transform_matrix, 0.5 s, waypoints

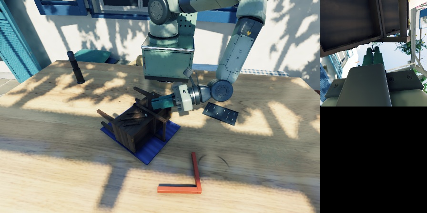R 407 -7 150, 18 -95 -25, 98 18 2, 6. Camera 816 61 502, -74 -9 -66, -14 99 1
matrix: -0.027 0.984 0.178 0.407 0.252 0.179 -0.951 -0.007 -0.967 0.020 -0.253 0.150; gripper: 0.006

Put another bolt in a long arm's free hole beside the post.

matrix: -0.029 0.983 0.180 0.407 0.254 0.181 -0.950 -0.007 -0.967 0.018 -0.255 0.147; gripper: 0.000
